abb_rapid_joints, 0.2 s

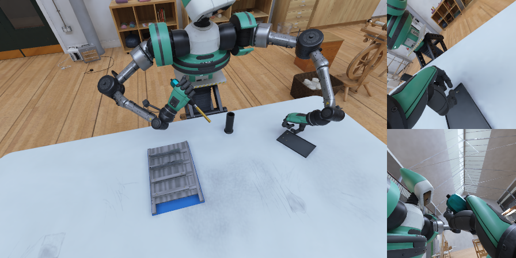R joints 25 63 -42 116 10 78 106, 284 -118 295, -65 74 15, 44 21 87, 0, tips 36 64 103, 20 36 71, 5 35 71, -9 30 69, -21 28 68. L joints 104 48 -125 68 -48 96 26, 450 328 31, -4 -13 -99, 95 31 -8, 0, tips 17 -37 107, 19 -57 108, 6 -43 74, -10 -40 66, -21 -39 59. Torso joints 211. Base. Camera 958 -239 694, -69 13 -71, 23 97 -5
T_ROB_R: MoveAbsJ [25.5,63.4,-41.8,116.4,10.2,78.5,106.5], vmax, fine, tool0;
T_ROB_R: g_MoveTo 0.0;
T_ROB_R: Set_thumb [36.3,63.8,103.0];
T_ROB_R: Set_index [19.7,36.0,71.2];
T_ROB_R: Set_middle [5.5,34.7,71.4];
T_ROB_R: Set_ring [-9.0,29.5,68.6];
T_ROB_R: Set_little [-20.7,27.8,67.5];
T_ROB_L: MoveAbsJ [103.7,47.7,-125.3,67.8,-47.6,95.6,25.9], vmax, fine, tool0;
T_ROB_L: g_MoveTo 0.0;
T_ROB_L: Set_thumb [17.3,-36.8,106.5];
T_ROB_L: Set_index [18.7,-57.3,107.9];
T_ROB_L: Set_middle [6.1,-43.3,74.4];
T_ROB_L: Set_ring [-10.0,-40.1,65.7];
T_ROB_L: Set_little [-21.1,-39.2,59.3];
Set_torso [211.2];
Set_base [0.0,0.0,0.0];

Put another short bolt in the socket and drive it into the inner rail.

T_ROB_R: MoveAbsJ [25.6,63.5,-41.7,116.5,10.0,78.5,106.5], vmax, fine, tool0;
T_ROB_R: Set_thumb [33.8,73.9,96.4];
T_ROB_R: Set_index [20.5,42.0,52.3];
T_ROB_R: Set_middle [4.5,43.7,52.4];
T_ROB_R: Set_ring [-10.1,42.0,46.1];
T_ROB_R: Set_little [-22.4,38.8,47.5];
T_ROB_L: Set_thumb [17.4,-36.7,106.6];
T_ROB_L: Set_index [18.7,-57.3,108.0];
T_ROB_L: Set_middle [6.0,-43.3,74.6];
T_ROB_L: Set_ring [-10.0,-40.1,65.2];
T_ROB_L: Set_little [-21.0,-39.4,59.2];
Set_base [-0.1,0.0,0.0];
